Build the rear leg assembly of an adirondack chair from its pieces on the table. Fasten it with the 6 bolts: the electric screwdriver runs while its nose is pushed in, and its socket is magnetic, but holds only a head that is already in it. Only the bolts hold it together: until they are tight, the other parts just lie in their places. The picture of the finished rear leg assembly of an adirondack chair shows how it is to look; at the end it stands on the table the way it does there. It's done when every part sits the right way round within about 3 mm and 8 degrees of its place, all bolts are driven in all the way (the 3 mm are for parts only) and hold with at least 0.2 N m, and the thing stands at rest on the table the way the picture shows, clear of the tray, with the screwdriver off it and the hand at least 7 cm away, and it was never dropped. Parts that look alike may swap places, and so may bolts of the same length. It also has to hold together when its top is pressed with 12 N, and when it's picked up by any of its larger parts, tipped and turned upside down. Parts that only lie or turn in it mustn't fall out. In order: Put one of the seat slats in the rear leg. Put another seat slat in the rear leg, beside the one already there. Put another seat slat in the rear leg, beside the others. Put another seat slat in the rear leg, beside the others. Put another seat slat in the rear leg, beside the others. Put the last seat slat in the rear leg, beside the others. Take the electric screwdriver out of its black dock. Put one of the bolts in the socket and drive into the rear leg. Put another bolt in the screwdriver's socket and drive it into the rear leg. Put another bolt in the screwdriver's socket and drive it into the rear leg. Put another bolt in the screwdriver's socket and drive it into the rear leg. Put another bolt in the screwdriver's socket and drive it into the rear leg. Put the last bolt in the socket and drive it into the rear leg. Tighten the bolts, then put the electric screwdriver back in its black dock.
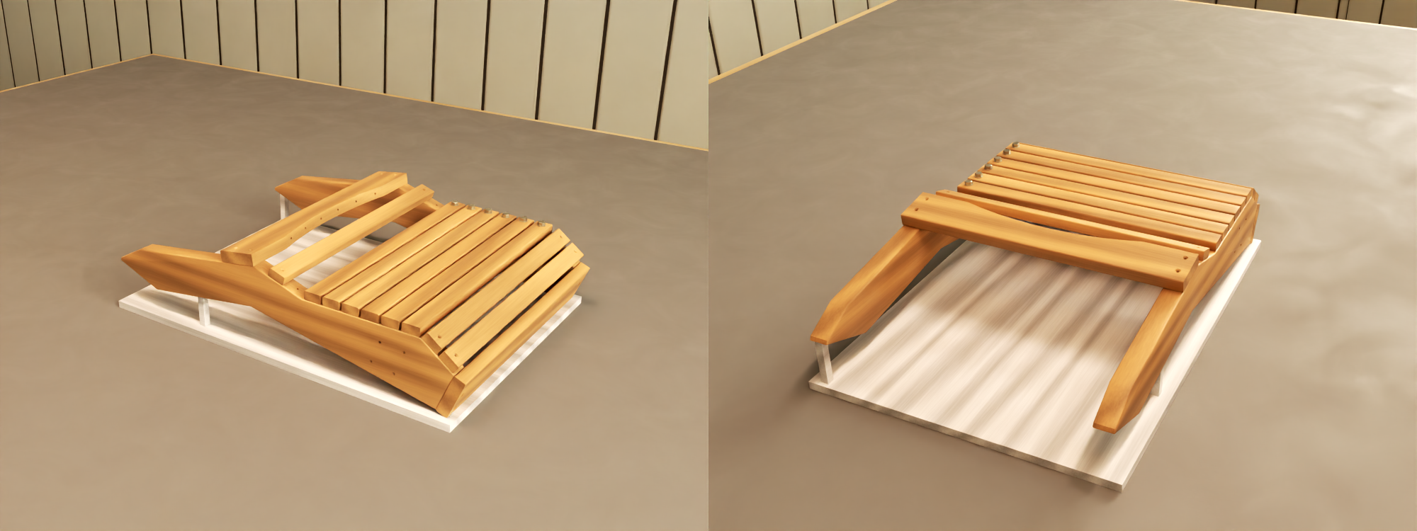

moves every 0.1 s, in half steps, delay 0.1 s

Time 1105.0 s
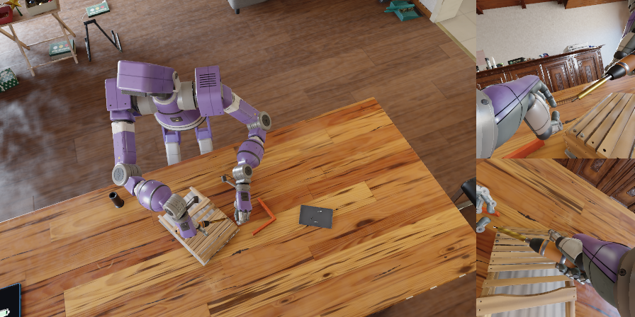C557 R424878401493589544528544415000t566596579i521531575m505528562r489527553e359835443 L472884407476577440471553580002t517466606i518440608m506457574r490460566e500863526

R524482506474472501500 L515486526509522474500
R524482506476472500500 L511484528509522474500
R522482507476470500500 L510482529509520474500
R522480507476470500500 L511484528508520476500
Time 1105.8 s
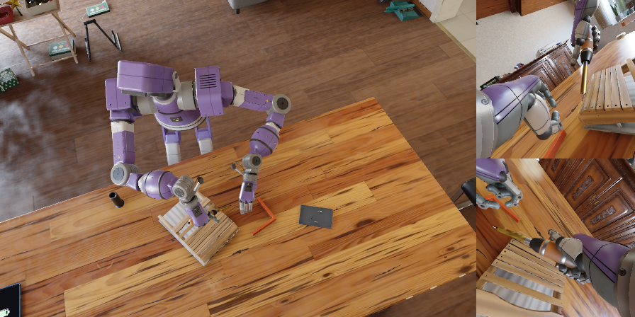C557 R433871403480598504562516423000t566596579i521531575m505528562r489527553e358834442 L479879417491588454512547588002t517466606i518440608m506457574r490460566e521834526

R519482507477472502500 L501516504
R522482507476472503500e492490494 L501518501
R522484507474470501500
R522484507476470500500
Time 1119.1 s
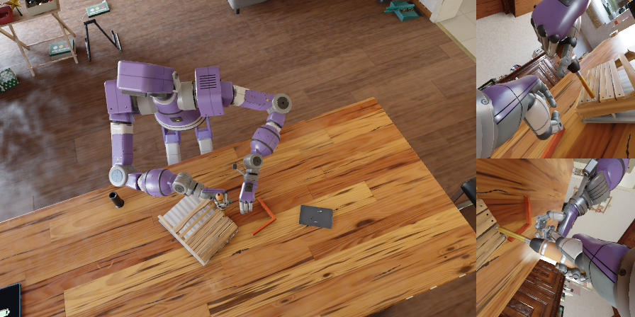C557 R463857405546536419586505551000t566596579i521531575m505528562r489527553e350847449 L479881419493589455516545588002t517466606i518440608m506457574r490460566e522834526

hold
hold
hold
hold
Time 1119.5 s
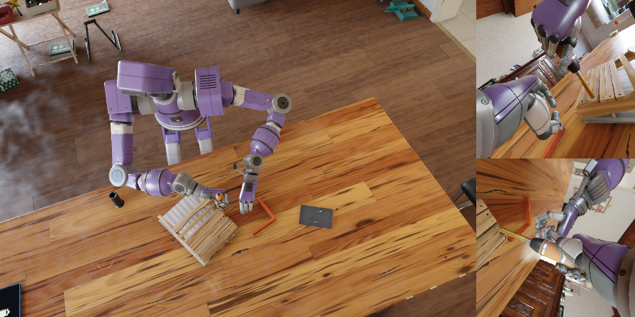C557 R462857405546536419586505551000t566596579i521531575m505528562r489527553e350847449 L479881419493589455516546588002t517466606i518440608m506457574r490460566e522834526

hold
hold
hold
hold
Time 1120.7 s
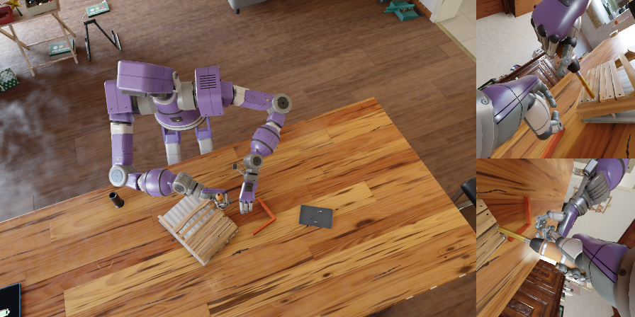C557 R462857405546536419586505551000t566596579i521531575m505528562r489527553e350847449 L479881419493589455516546588002t517466606i518440608m506457574r490460566e522834526

hold
hold
hold
hold
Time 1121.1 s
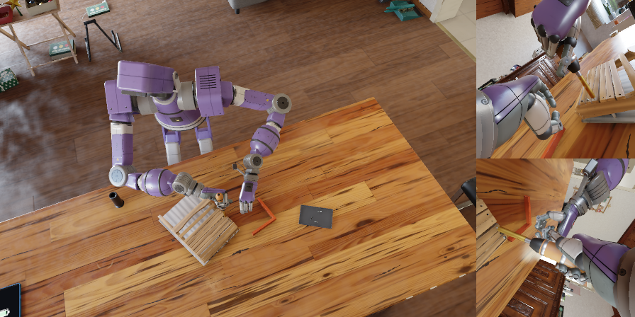C557 R462857405546536419586505551000t566596579i521531575m505528562r489527553e350847449 L479881419493589455516546588002t517466606i518440608m506457574r490460566e522834526

hold
hold
hold
hold
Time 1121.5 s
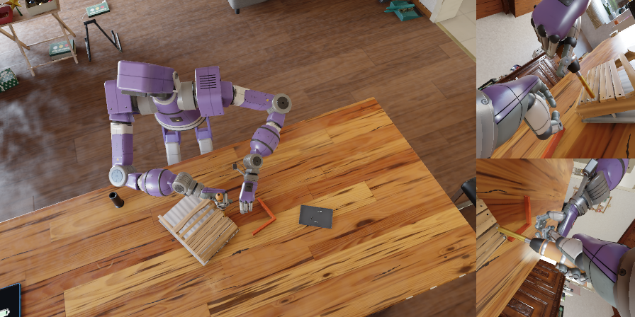C557 R462857405546536419586505551000t566596579i521531575m505528562r489527553e350847449 L479881419493589455516546588002t517466606i518440608m506457574r490460566e522834526

hold
hold
hold
hold
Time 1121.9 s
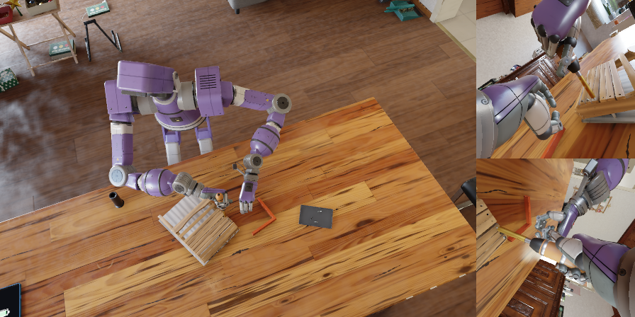C557 R462857405546536419586505551000t566596579i521531575m505528562r489527553e350847449 L479881419493589455516546588002t517466606i518440608m506457574r490460566e522834526

hold
hold
hold
hold
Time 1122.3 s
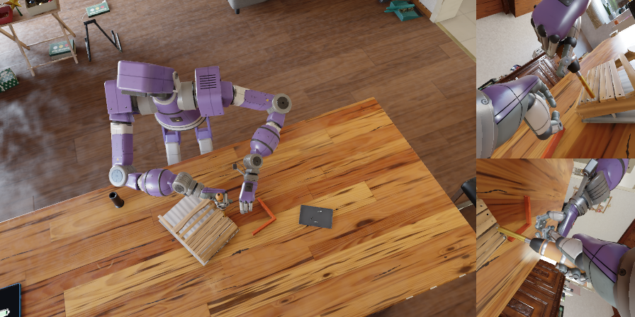C557 R462857405546536419586505551000t566596579i521531575m505528562r489527553e350847449 L479881419493589455516546588002t517466606i518440608m506457574r490460566e522834526

hold
hold
hold
hold
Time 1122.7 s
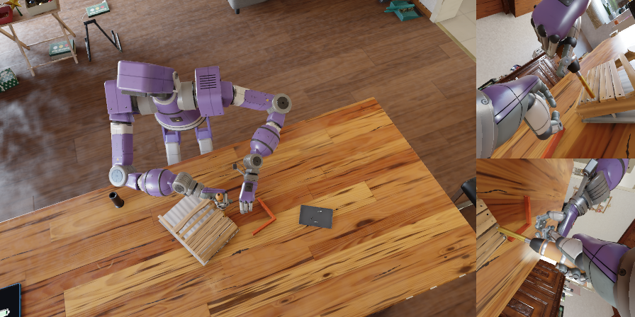C557 R462857405546536419586505551000t566596579i521531575m505528562r489527553e350847449 L479881419493589455516546588002t517466606i518440608m506457574r490460566e522834526

hold
hold
hold
hold
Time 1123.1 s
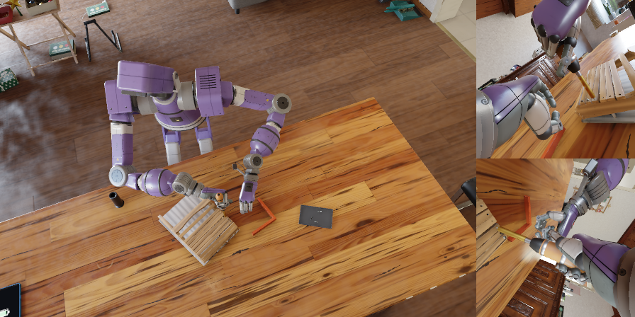C557 R462857405546536419586505551000t566596579i521531575m505528562r489527553e350847449 L479881419493589455516546588002t517466606i518440608m506457574r490460566e522834526

hold
hold
hold
hold
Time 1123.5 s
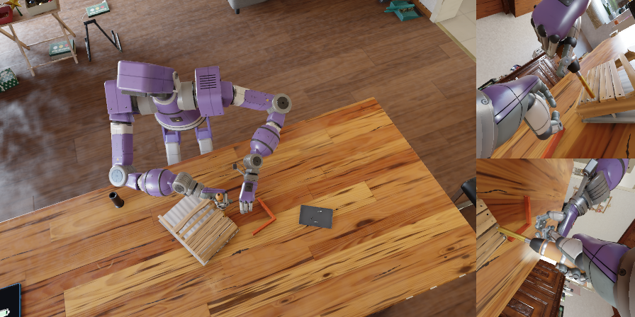C557 R462857405546536419586505551000t566596579i521531575m505528562r489527553e350847449 L479881419493589455516546588002t517466606i518440608m506457574r490460566e522834526

hold
hold
hold
hold
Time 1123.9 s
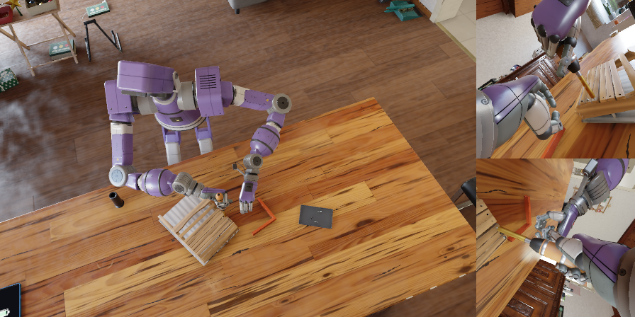C557 R462857405546536419586505551000t566596579i521531575m505528562r489527553e350847449 L479881419493589455516546588002t517466606i518440608m506457574r490460566e522834526

hold
hold
hold
hold
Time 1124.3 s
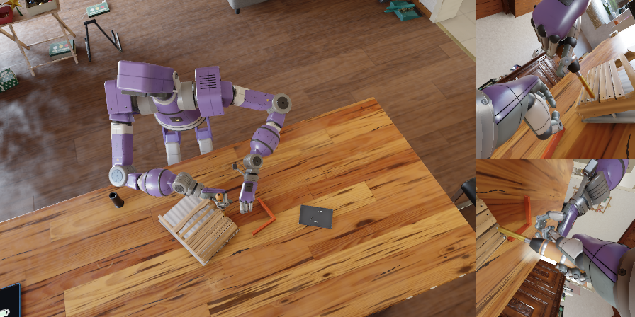C557 R462857405546536419586505551000t566596579i521531575m505528562r489527553e350847449 L479881419493589455516546588002t517466606i518440608m506457574r490460566e522834526

hold
hold
hold
hold
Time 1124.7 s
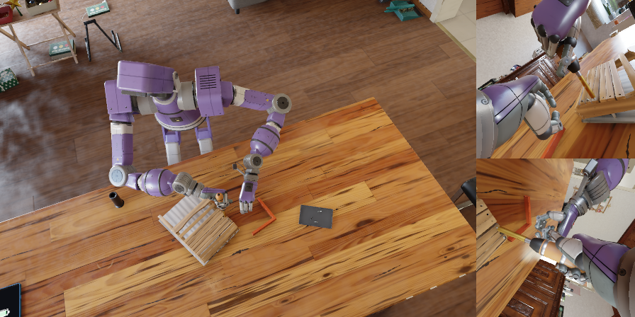C557 R462857405546536419586505551000t566596579i521531575m505528562r489527553e350847449 L479881419493589455516546588002t517466606i518440608m506457574r490460566e522834526

hold
hold
hold
hold
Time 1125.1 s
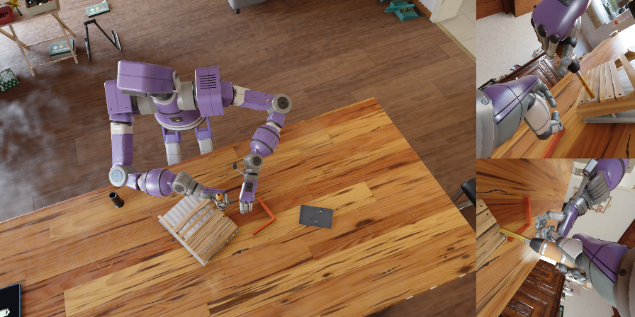C557 R462857405546536419586505551000t566596579i521531575m505528562r489527553e350847449 L479881419493589455516546588002t517466606i518440608m506457574r490460566e522834526

hold
hold
hold
hold
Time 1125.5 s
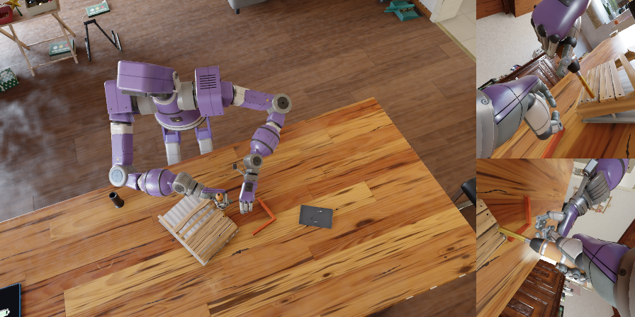C557 R462857405546536419586505551000t566596579i521531575m505528562r489527553e350847449 L479881419493589455516546588002t517466606i518440608m506457574r490460566e522834526

R500502500
R500506500
R500508500
hold
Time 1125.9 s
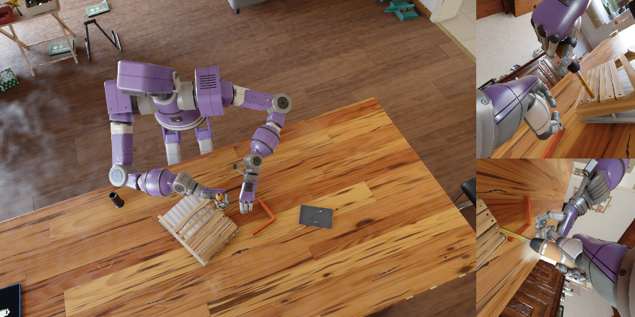C557 R463857405546536419586505551000t566596579i521531575m505528562r489527553e350847449 L479881419493589455516546588002t517466606i518440608m506457574r490460566e522834526

R501508499
hold
R500508497
R500508497
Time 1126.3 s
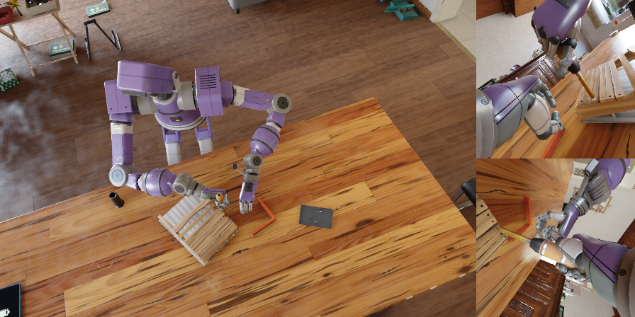C557 R463857405546537419586505551000t566596579i521531575m505528562r489527553e350847449 L479881419493589455516546588002t517466606i518440608m506457574r490460566e522834526

hold
R500510500
hold
hold
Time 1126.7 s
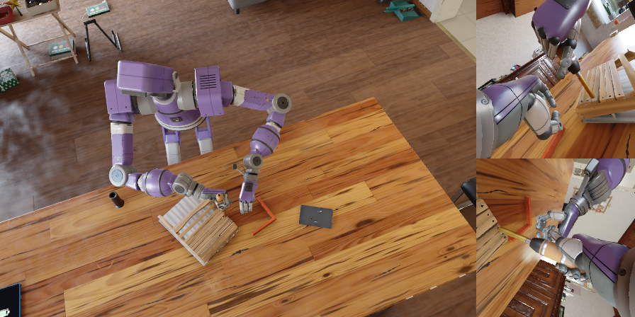C557 R463857405546537419586505551000t566596579i521531575m505528562r489527553e350847449 L479881419493589455516546588002t517466606i518440608m506457574r490460566e522834526

hold
hold
R499510499
hold
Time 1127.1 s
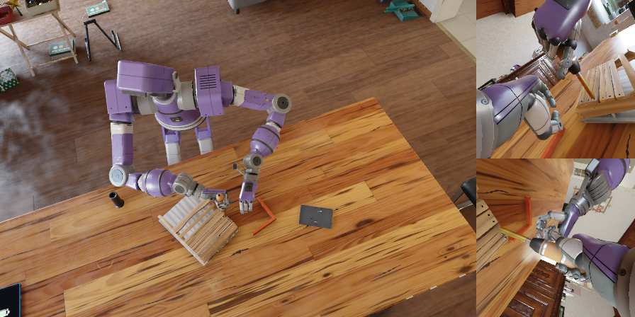C557 R463858405546537419586505551000t566596579i521531575m505528562r489527553e350847449 L479881419493589455516546588002t517466606i518440608m506457574r490460566e522834526

hold
R501510499
hold
hold
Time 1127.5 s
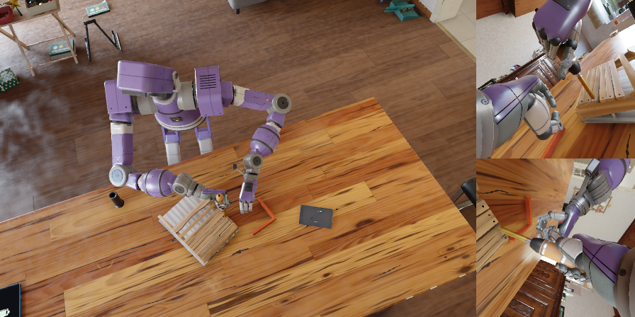C557 R463858405546537419586505551000t566596579i521531575m505528562r489527553e350847449 L479881419493589455516546588002t517466606i518440608m506457574r490460566e522834526

hold
hold
hold
hold
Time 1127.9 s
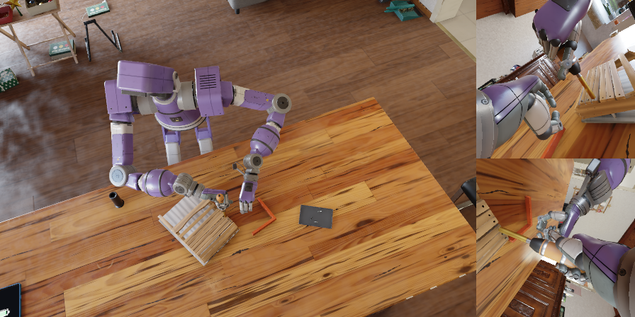C557 R463858405546537419586505551000t566596579i521531575m505528562r489527553e350847449 L479881419493589455516546588002t517466606i518440608m506457574r490460566e522834526

hold
Re491486492
hold
hold
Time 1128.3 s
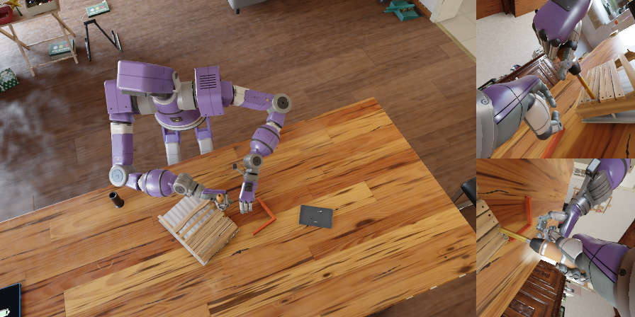C557 R463858405546537419586505551000t566596579i521531575m505528562r489527553e350846448 L479881419493589455516546588002t517466606i518440608m506457574r490460566e522834526

hold
hold
hold
hold
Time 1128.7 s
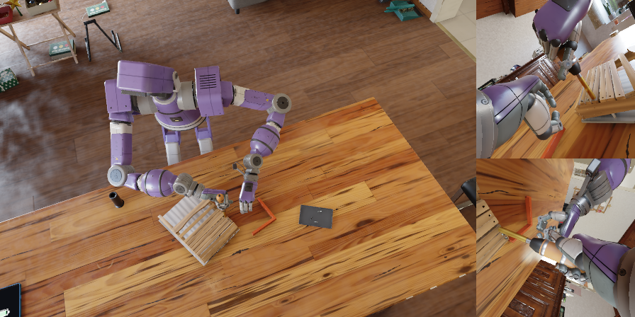C557 R463858405546537419586505551000t566596579i521531575m505528562r489527553e350844447 L479881419493589455516546588002t517466606i518440608m506457574r490460566e522834526

hold
hold
hold
hold
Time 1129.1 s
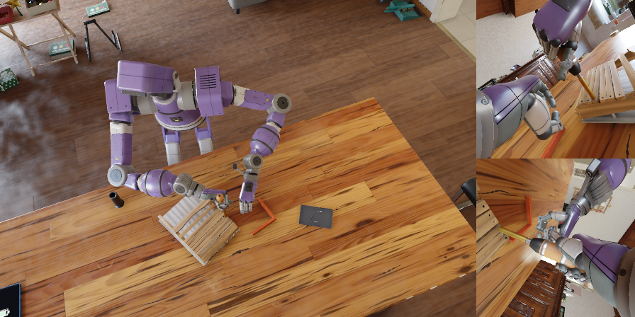C557 R463858405546537419586505551000t566596579i521531575m505528562r489527553e350844447 L479881419493589455516546588002t517466606i518440608m506457574r490460566e522834526

hold
hold
hold
hold
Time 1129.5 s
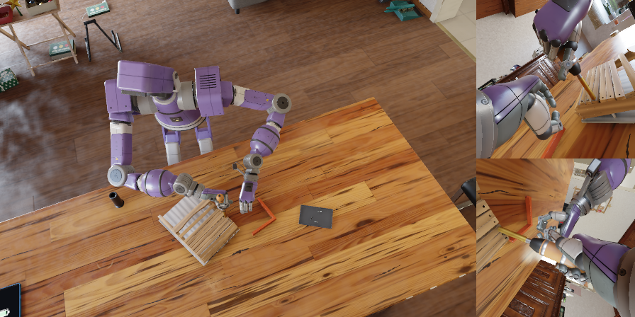C557 R463858405546537419586505551000t566596579i521531575m505528562r489527553e350845447 L479881419493589455516546588002t517466606i518440608m506457574r490460566e522834526

hold
hold
hold
hold
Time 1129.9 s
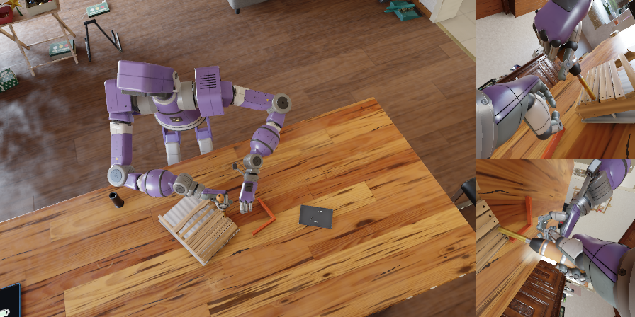C557 R463858405546537419586505551000t566596579i521531575m505528562r489527553e350845447 L479881419493589455516546588002t517466606i518440608m506457574r490460566e522834526

hold
hold
hold
hold
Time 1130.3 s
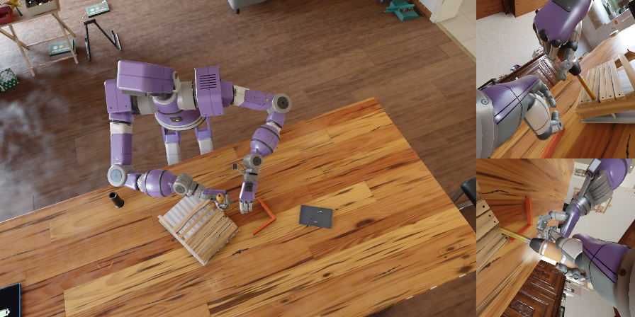C557 R463858405546537419586505551000t566596579i521531575m505528562r489527553e350845447 L479881419493589455516546588002t517466606i518440608m506457574r490460566e522834526

hold
hold
hold
hold
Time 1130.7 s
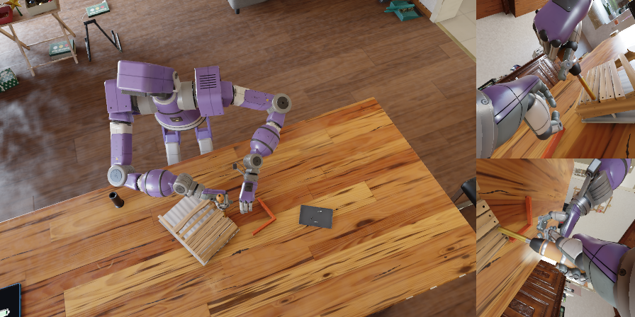C557 R463858405546537419586505551000t566596579i521531575m505528562r489527553e350845447 L479881419493589455516546588002t517466606i518440608m506457574r490460566e522834526

hold
hold
hold
hold
